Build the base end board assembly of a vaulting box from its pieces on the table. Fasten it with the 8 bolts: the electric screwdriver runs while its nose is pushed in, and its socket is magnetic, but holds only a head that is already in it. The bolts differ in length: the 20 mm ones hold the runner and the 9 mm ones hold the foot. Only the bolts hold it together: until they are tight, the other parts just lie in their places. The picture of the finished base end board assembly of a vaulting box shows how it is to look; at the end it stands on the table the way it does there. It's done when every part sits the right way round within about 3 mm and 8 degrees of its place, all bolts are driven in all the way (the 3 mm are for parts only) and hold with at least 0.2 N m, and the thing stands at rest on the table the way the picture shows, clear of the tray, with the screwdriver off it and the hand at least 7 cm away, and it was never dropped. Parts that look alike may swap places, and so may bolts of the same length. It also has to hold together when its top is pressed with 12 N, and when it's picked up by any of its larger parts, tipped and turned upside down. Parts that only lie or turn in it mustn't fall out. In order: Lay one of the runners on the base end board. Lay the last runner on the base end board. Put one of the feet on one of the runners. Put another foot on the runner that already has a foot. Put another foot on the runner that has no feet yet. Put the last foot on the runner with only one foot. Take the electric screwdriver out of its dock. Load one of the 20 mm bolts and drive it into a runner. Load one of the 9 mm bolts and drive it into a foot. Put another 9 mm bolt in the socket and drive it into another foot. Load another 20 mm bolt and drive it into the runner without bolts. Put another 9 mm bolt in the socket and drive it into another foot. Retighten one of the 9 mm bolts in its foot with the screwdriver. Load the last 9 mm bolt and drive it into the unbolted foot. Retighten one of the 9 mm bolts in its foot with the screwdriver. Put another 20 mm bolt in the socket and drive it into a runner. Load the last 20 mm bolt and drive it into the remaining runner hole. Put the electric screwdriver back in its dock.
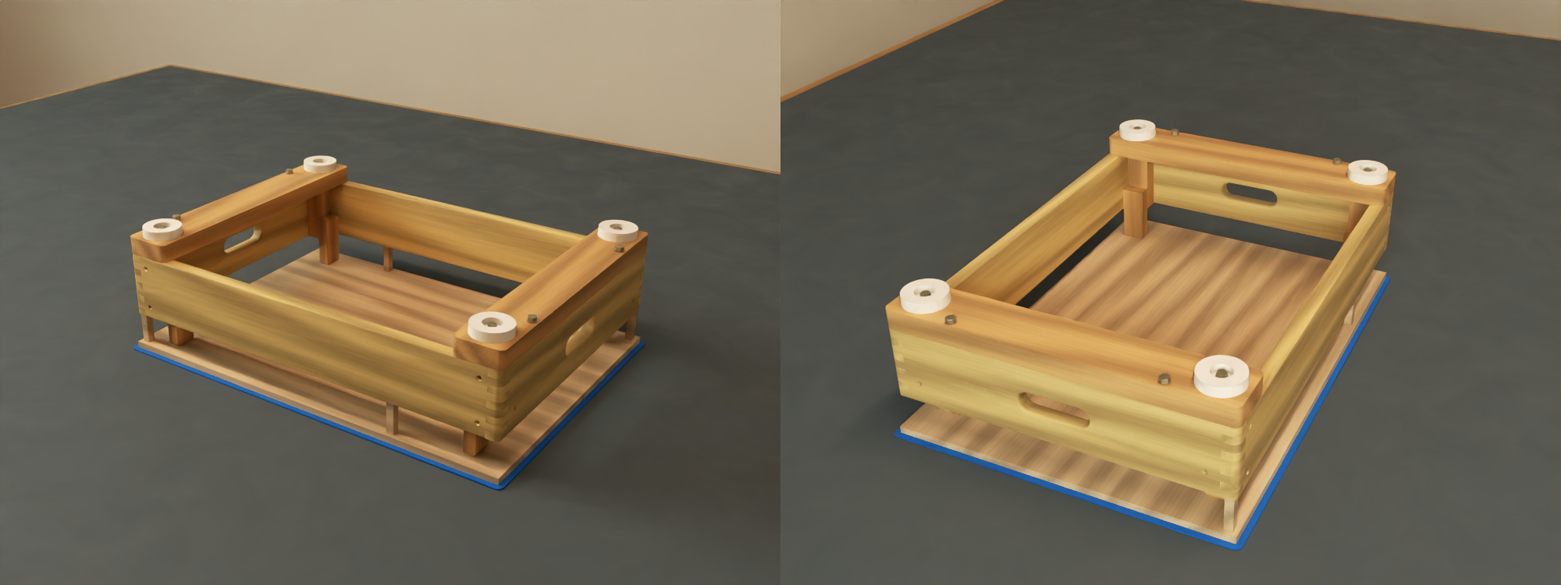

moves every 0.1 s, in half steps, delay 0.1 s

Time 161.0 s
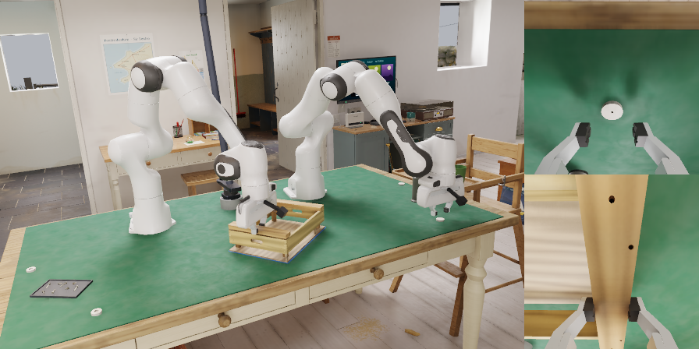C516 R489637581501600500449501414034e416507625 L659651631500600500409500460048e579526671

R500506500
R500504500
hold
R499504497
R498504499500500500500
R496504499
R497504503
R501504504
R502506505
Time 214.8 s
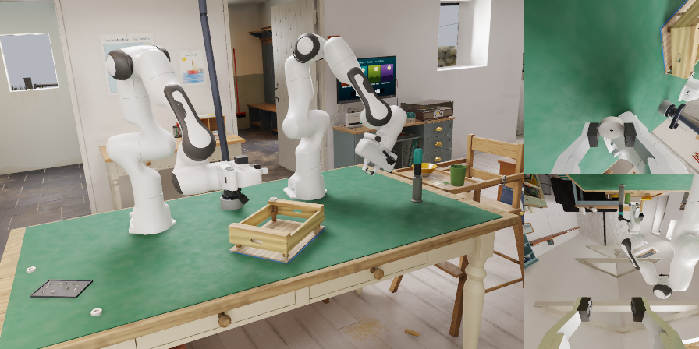C516 R496588597592501540460500592044e396497634 L600621682446581477426441467027e554493731

L429472420488500523500
L425474417488500523500
L424474414490498522500
L425470417490498522500
L425470417488500521500
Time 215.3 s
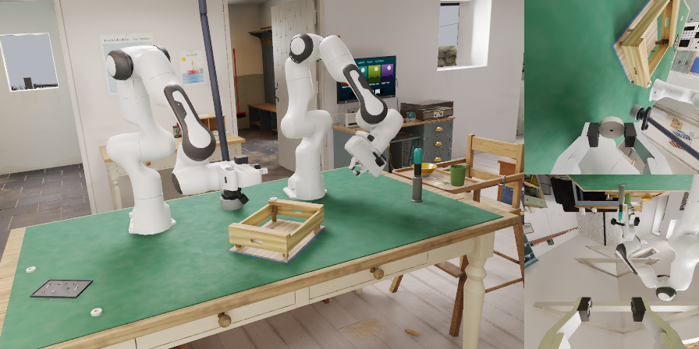C516 R496588597592501540460500592044e396497634 L581614660432567471439426472027e553493729

L426470415488500521500
L424472416488498523500
L422472422488498523500
L420472427488498521500
L416470430490498522500
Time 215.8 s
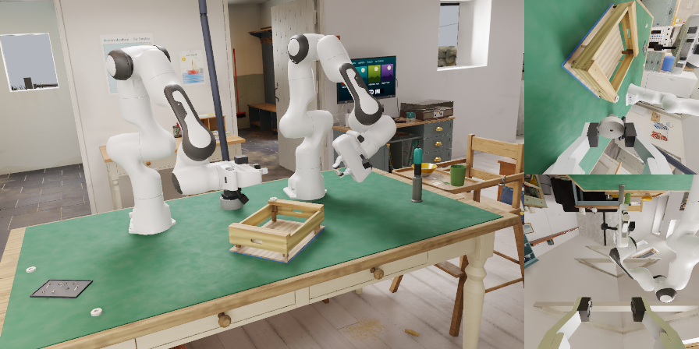C516 R496588597592501540460500592044e396497634 L561606639420549465455413480027e553493722

L412470431490498522500
L410472430490500522500
L409472434490500522500
L410470436488498521500
L411468439488496521500
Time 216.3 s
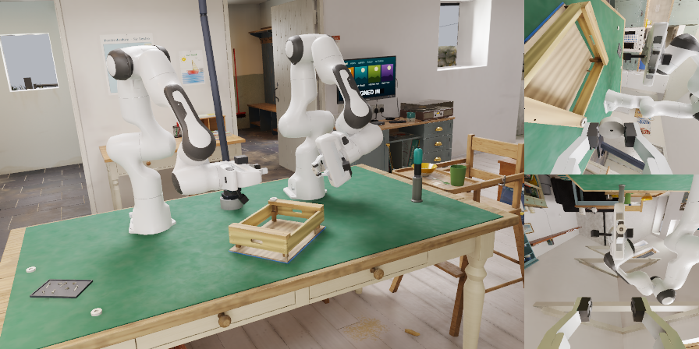C516 R496588597592501540460500592044e396497634 L538598622412530463473405487027e552494714

L411468439490498522500
L412470437490498522500
L414472438490498522500
L420476444491498518500
L429478456492498516500
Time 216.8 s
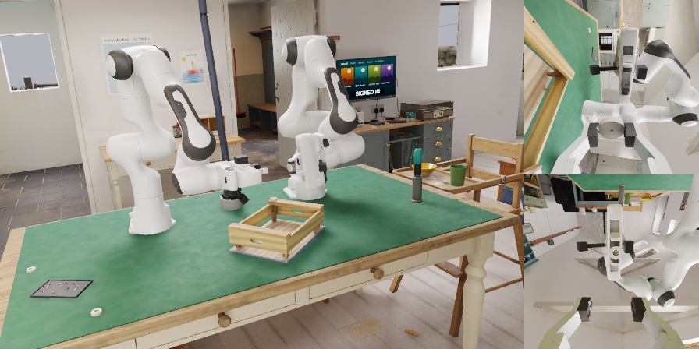C516 R496588597592501540460500592044e396497634 L515591606409510461491400496027e549496704

L444482467493498513500
L462490476497498509500
L480496484498498506500
L492500493
hold
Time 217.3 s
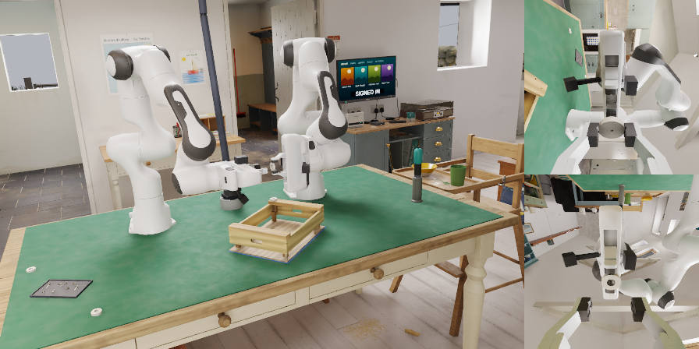C516 R496588597592501540460500592044e396497634 L504587600408500460500400499027e547498700

hold
hold
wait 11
R508500501
R520500503
R525500509
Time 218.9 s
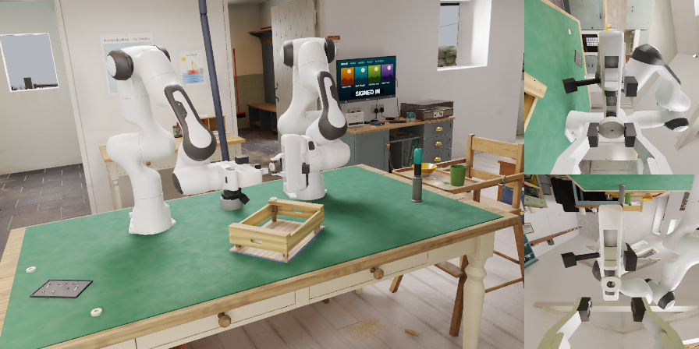C516 R498588597592501540460500592044e396497633 L504587600409500459500400499027e547498700

R524498511
R522498510
R518500509
R514500507
R511500506
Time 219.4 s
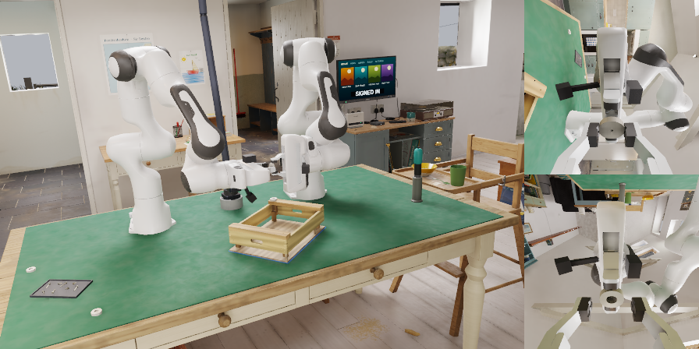C516 R503588600592501540460500592044e397498633 L504587600409500459500400499027e547498700

hold
hold
R500500500500500500460
R500500500500500500460
R500500500500500500460
R500500500500500500461
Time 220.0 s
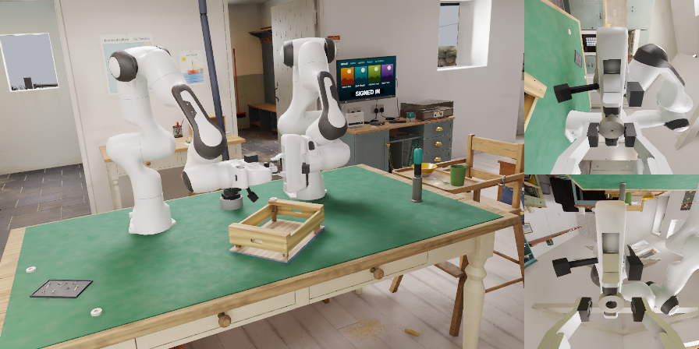C516 R504588600592501540460500592031e398498633 L504587600409500459500400499027e547498700

hold
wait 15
L500500500500500500521
hold
hold
hold
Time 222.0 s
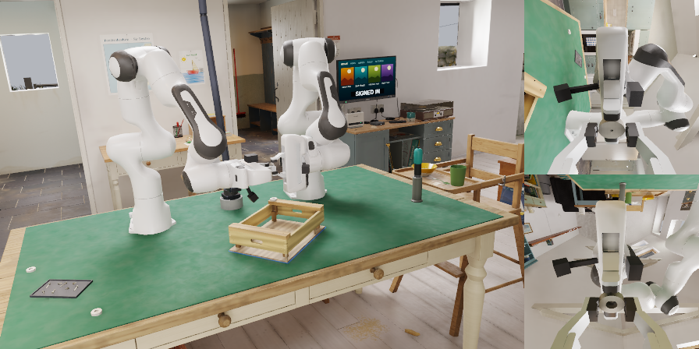C516 R504588600592501540460500592027e398498633 L504587600409500459500400499046e547498700

R496500499 L504500501
R482502491 L519502507
R476506489494500504500 L538502513501500498500
R488518498476498515500 L559500525502500494500
R514530515458496528500 L572498536505502487500
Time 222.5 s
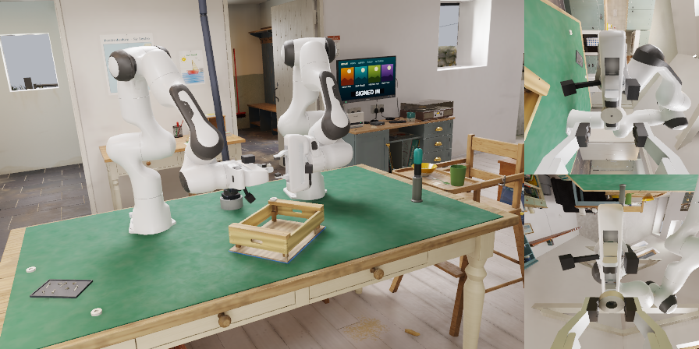C516 R501589599592504540460502592027e397497635 L509588602409502459499400499048e549497702

R543542534447492536500 L583500548511500476500
R562548545441490541500 L584498555515500469500
R569548550439486542500 L588496558517502464500
R564542546440482543500 L588494558516502461500
R559536542445480542500 L584492555516502461500
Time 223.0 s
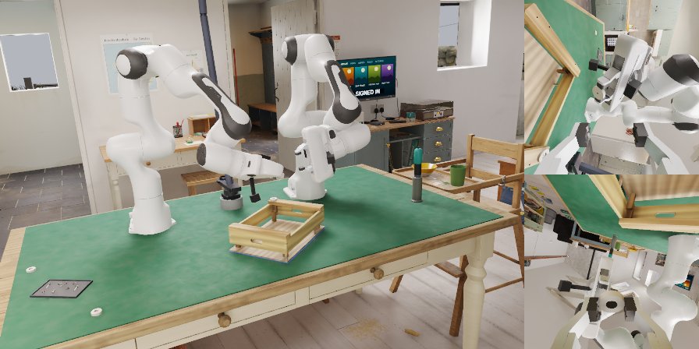C516 R513600608578551536445530578027e403498638 L531587615412528461475404488048e549493722

R557532537450478540500 L579492551517502464500
R554530534456478535500e549520492 L573494547516502465500
R550530532461478533500 L566498547513500469500
R549530534463476532500e553520517 L562500545513500470500
R553530536465472534500 L566498547513502469500
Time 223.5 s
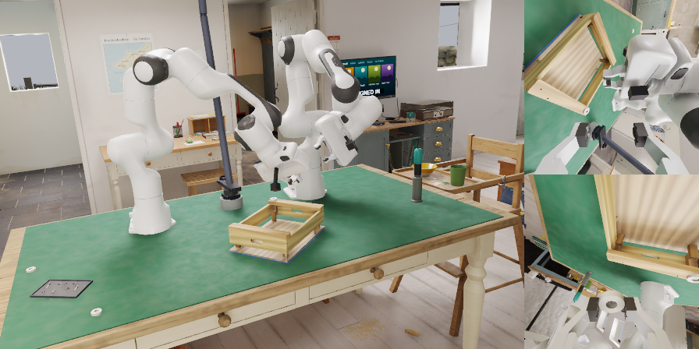C516 R527609617547585522420532550027e415503637 L551586628426558466448418476048e544494738

R554528538466470537500e565530525 L571496546514502467500
R554534538466468541500 L576494550517502464500
R555538543470466544500 L577490557518500462500
R544548532476472538500 L582488561518500460500
R533550522483482524500 L584490562518502460500
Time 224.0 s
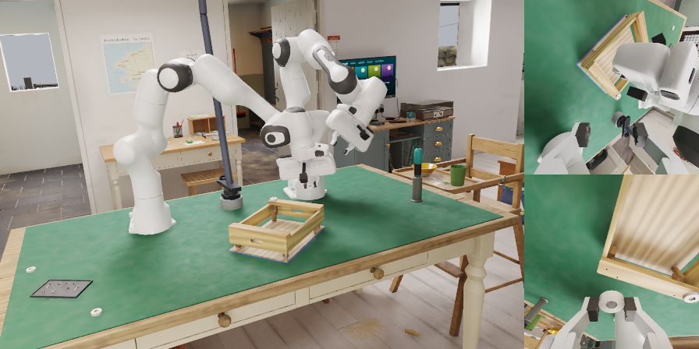C516 R541618627508600505402507518027e434514642 L570584642448582476425442467048e536496748

R518548509492490510500 L587494560519502458500
R508536507497496503500 L587494560519500458500
R502520501 L586494556518500460500
L585494553518500462500
L577494546516500467500
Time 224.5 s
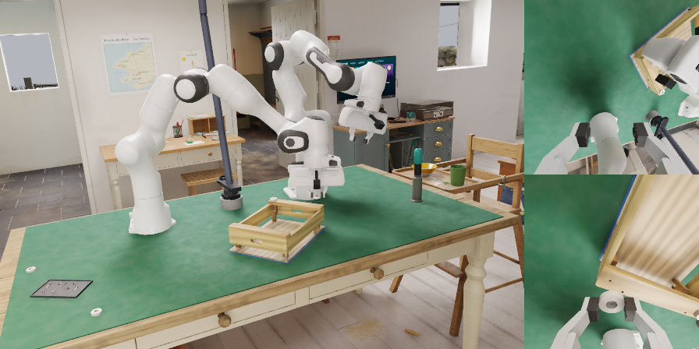C516 R544627629500600499401500511027e440519642 L592582657480597490411478460048e528498750

R500500500 L563492539514500471500
L544494530510502478500
L531496521508502484500
L517498512
hold
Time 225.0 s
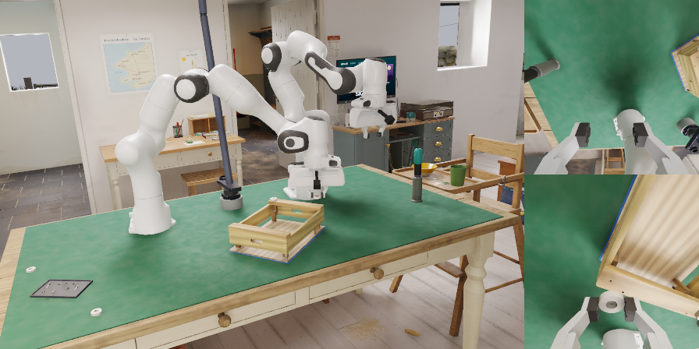C516 R544627629500600499401500511027e440519642 L605581666499600499408499460048e525499749

L502500501501500498500
hold
hold
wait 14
R500504500
R501518498
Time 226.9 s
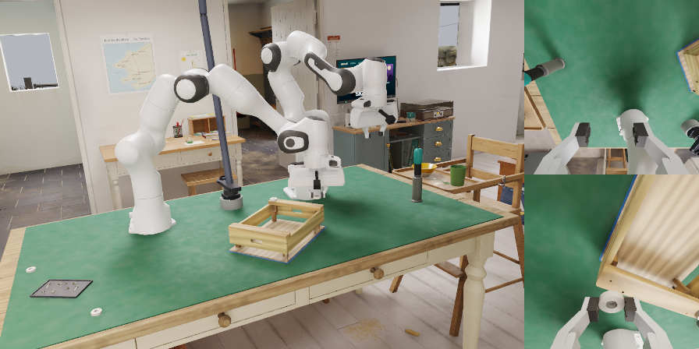C516 R544627629500600499401500511027e440519642 L606581666501600500408500460048e524499749

R499530496
R499534496
R501526498
R500516500
R500508500
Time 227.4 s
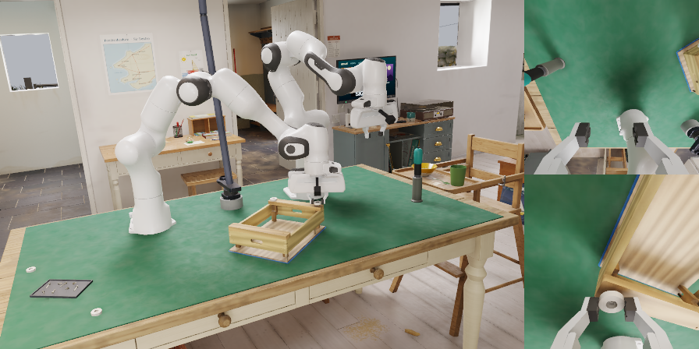C516 R544634628500600499401500511027e443523641 L606581666501600500408500460048e524499749

R502504501
hold
hold
R500500500
hold
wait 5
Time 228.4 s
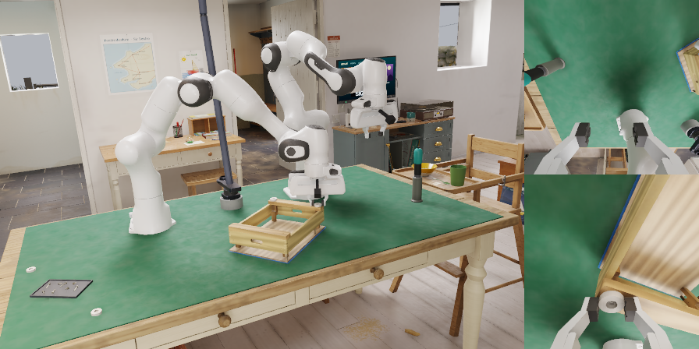C516 R544635628500600499401500511027e443523641 L606581666501600500408500460048e524499749

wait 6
R500500500500500500514
R500500500500500500513
hold
hold
hold
R500488500 L492500493
R498470499 L483502483
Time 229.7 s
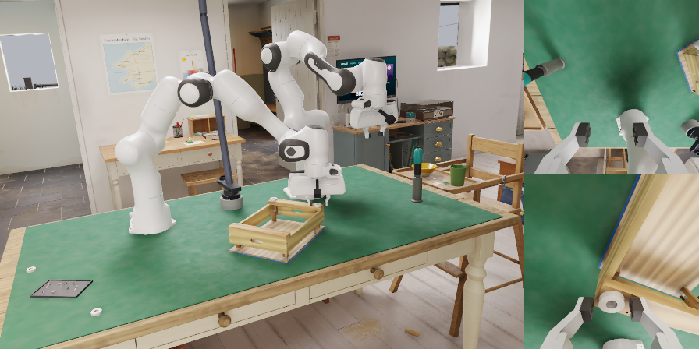C516 R544635628500600499401500511040e443523641 L606581666500600500408500460048e524499749

R482456485 L467506467
R459458466 L451508453
R434470447500502500500 L440508443
R418486439502504501500 L438508440
R409498434 L436510441
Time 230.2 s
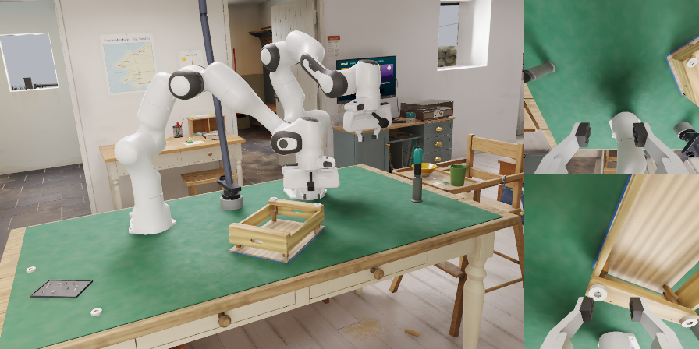C516 R534625620501600499401501512040e432513640 L594583655501600500408501460048e526498748

R408502431500504500504 L433512443
R411504433 L439510451e503496484
R414506436499502502500 L451508459
R416508437501502503500 L463504468
R417504435501504503500 L474502476
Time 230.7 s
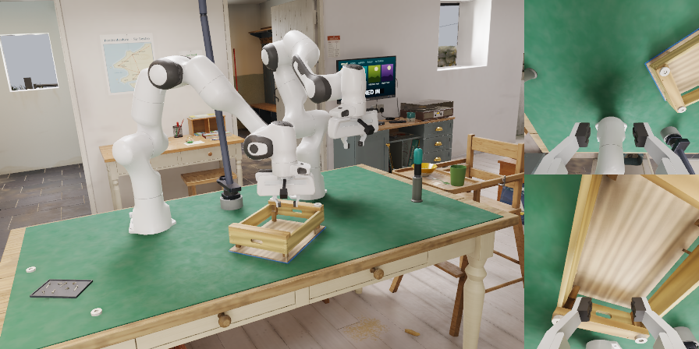C516 R511626603501600499401501514044e421505637 L579585642501600500408501460048e528497744

R415504434 L486500486
R414504438499504502500
R411506439500504500503 L498498499
R409502438 L500500500
R409502434499504502500
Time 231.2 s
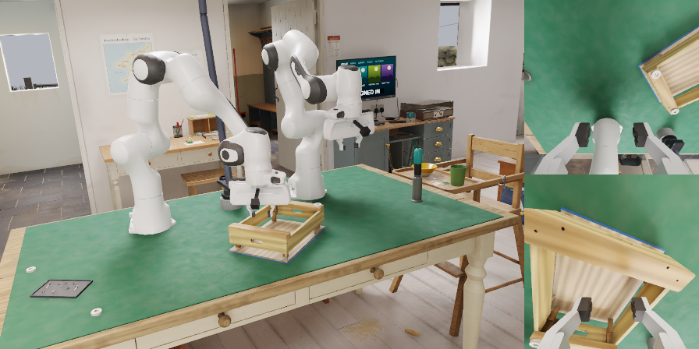C516 R488628587501600500401501517047e411501635 L576585640501600500408501460048e528496743

R410502430499504502497
R408506431
R406506431500504500500
R409508434
R411510435499504502500
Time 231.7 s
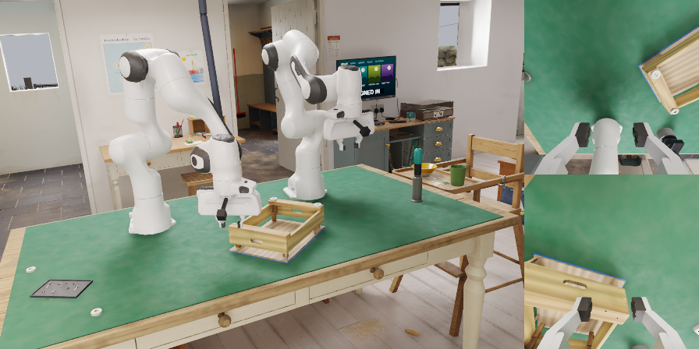C516 R463629569501600500402501519044e404500632 L576585640500600500408500460048e528496743

R413512435
R411512435499504502500
R413510435500504500504
R413508440
R414510438500504500500
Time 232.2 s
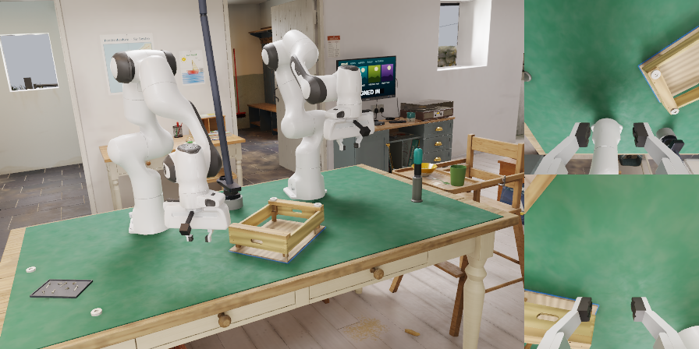C516 R440632552501600500402501521048e400501625 L576585640501600500408500460048e528496743

R415514434
R415516434499504502500
R416512437
R417510435
R414510432498504499503
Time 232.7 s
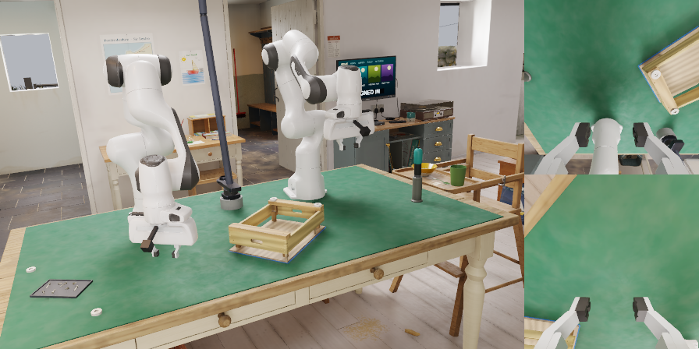C516 R418635535500600500403500524048e397505616 L576585640501600500408500460048e528496743

R411512433
R411512439
R411512439499504502496
R411512435
R414516436500504500500
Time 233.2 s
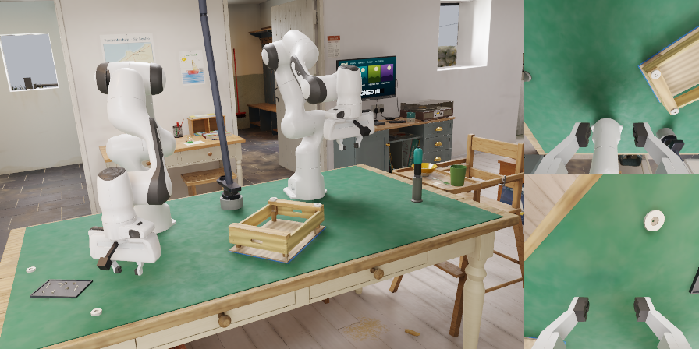C516 R394638518500600500404500527048e393512605 L576585640501600500408500460048e528496743

R418522444
R438536459
R465552473
R488552487
R499540496
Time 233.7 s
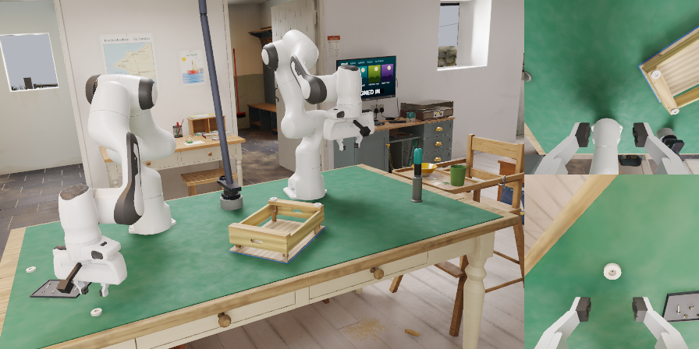C516 R378647506501600500404500528047e389522594 L576585640501600500408500460048e528496743

R503522499
hold
hold
hold
hold
hold
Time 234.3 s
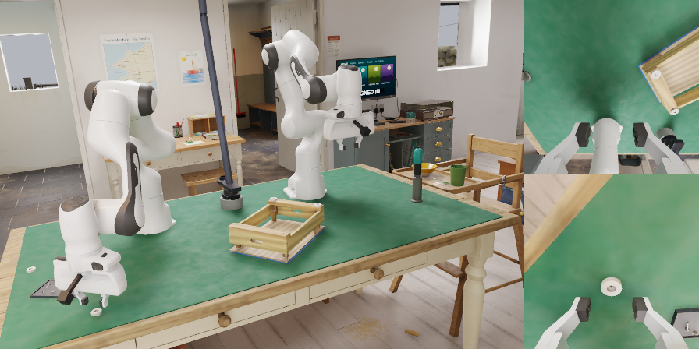C516 R378651506500600500404500528047e389523593 L576585640501600500408500460048e528496743

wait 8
R500502500
R501512503
R503526503
R503530503
R504522501
R502512501
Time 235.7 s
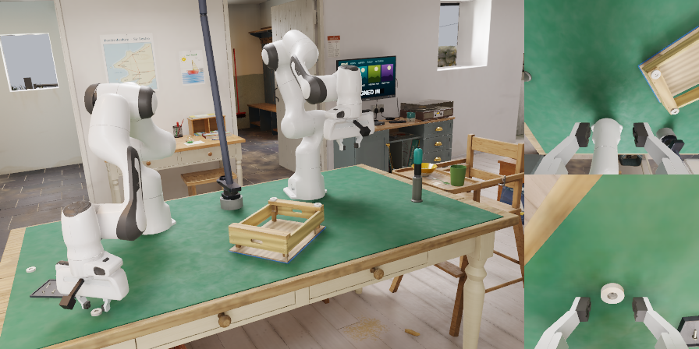C516 R379656507500600500404500528047e389526590 L576585640501600500408500460048e528496743

R499508502
R497504501
R498502499
hold
hold
